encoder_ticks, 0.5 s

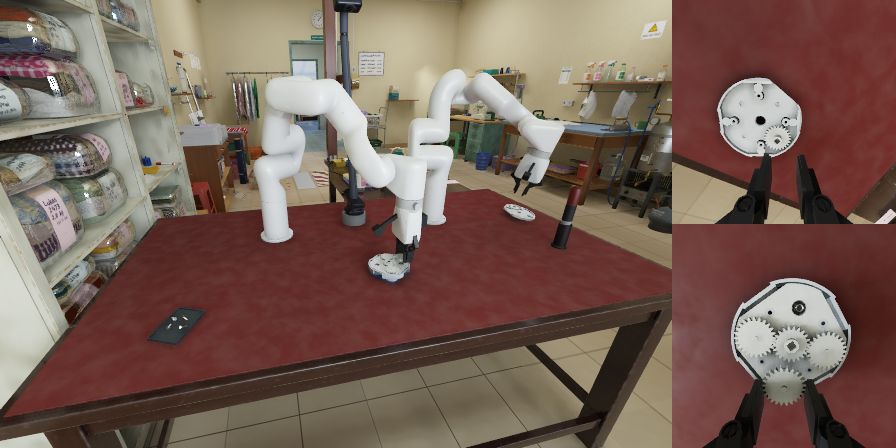R joints 36 22 12 116 -6 43 139, 414 46 70, -1 -1 -100, -100 -3 1, 41. L joints 19 -25 -96 130 -36 64 -105, 94 727 115, -17 -14 -98, -76 -62 22, 25. Camera 1170 -324 527, -89 19 -41, 21 98 -2
2454,2299,2180,3372,1979,2534,3629,41,2259,1765,961,3530,1636,2777,853,25

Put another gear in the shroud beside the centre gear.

2456,2304,2179,3374,1977,2527,3630,32,2260,1764,961,3529,1636,2777,853,25
